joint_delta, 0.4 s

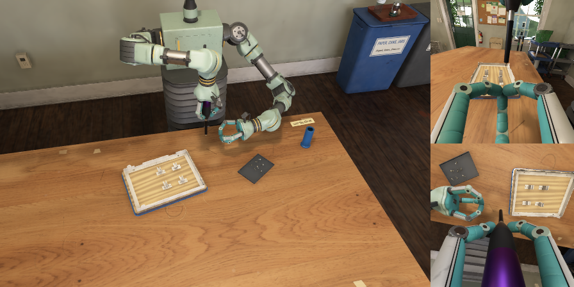R joints 116 11 -100 82 -101 111 -43, 504 -17 294, 0 -4 -100, -25 -97 4, 24, tips 0 -22 144, 17 9 144, -17 9 144. L joints 36 38 -41 99 -73 55 -138, 503 44 152, 14 -99 -10, -81 -17 56, 2, tips 0 10 132, 8 -4 132, -8 -4 132. Torso joints 300. Base. Camera 1464 -190 1165, -67 15 -73, 20 98 2

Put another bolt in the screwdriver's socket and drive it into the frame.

R481658475654473459511485t502525486i468480473m523486484 L601580405501452523925509t500503500i503498500m496498501 B500500500
